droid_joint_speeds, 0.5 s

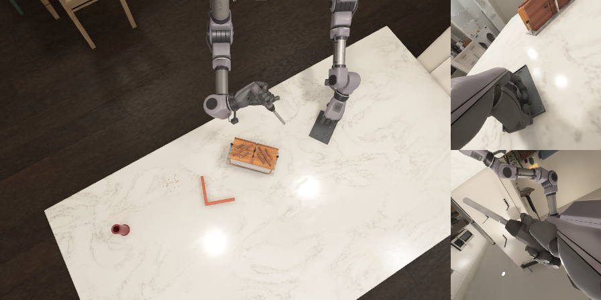R joints -6 0 89 -67 95 -21, 373 -43 419, 55 70 46, -79 61 2, 0, tips 63 97 78, 20 33 77, 5 29 63, -10 28 60, -27 40 71. L joints -27 6 93 32 -33 -41, 259 263 1, 1 0 -100, -92 40 -1, 2, tips 15 -34 108, 22 -58 110, 5 -44 74, -11 -40 66, -27 -37 59. Torso joints 630. Base. Camera 820 -215 1358, -29 0 -96, 2 100 0

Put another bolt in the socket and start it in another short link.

[0.00, 0.00, 0.00, 0.00, 0.00, 0.00, 1.00, 0.000, 0.000, 0.000, 0.000, 0.000, 0.000, 0.000, 0.000, 0.000, 0.000, 0.000, 0.000, 0.000, 0.000, 0.000, 0.00, 0.00, -0.01, 0.00, 0.01, -0.01, 1.00, 0.002, -0.017, -0.008, -0.001, 0.015, -0.008, 0.000, 0.000, -0.006, 0.000, 0.000, -0.005, 0.001, 0.000, -0.004, 0.000, 0.000, 0.000, 0.000]
